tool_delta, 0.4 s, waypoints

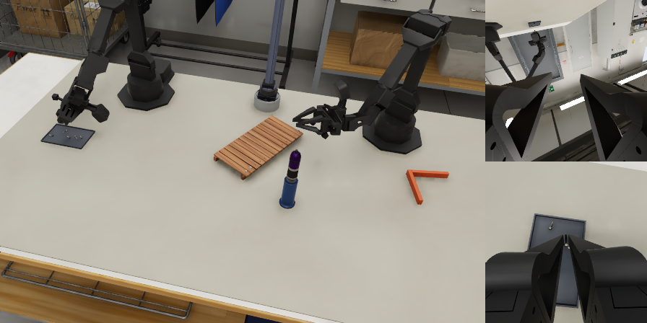R -572 832 1052, -58 81 10, 5 -9 99, 6. L 191 691 908, -99 -1 -13, 13 -26 -96, 36. Camera 887, 3 69 73, 100 -4 0

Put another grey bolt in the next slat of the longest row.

R473495471508501470496 L500500500500500500500
